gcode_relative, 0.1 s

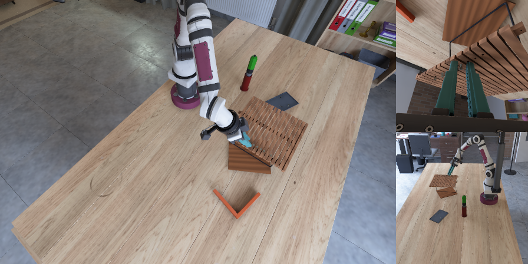R 396 -166 186, 44 35 -83, -64 77 -1, 13. Camera 410 -489 725, -28 41 -87, 82 57 0

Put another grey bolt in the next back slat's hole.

G91 G1 X0.9 Y2.4 Z9.8 A0.3 B0.8 C-0.5 S13.2
